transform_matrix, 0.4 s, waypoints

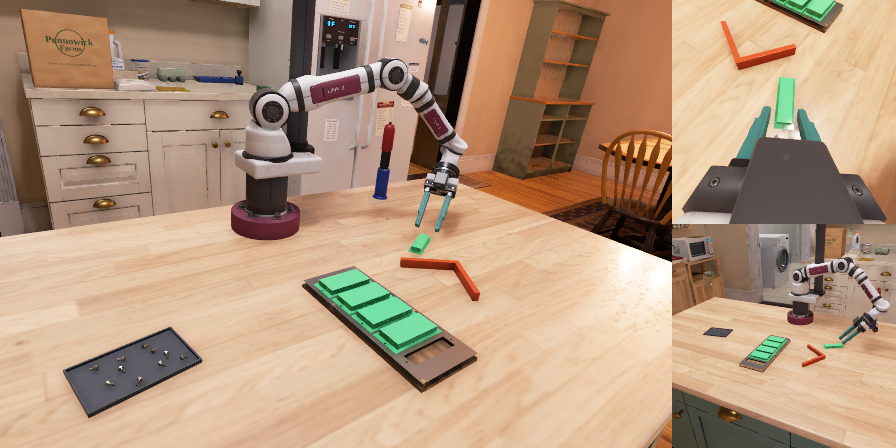R 239 331 44, 36 -63 -68, -87 -50 0, 39. Camera 863 -447 431, -73 56 -39, 58 81 9
matrix: 0.341 -0.867 0.362 0.239 -0.592 -0.498 -0.634 0.331 0.730 0.002 -0.683 0.044; gripper: 0.039

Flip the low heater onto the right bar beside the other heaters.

matrix: 0.467 -0.869 0.164 0.252 -0.815 -0.495 -0.302 0.308 0.343 0.008 -0.939 0.055
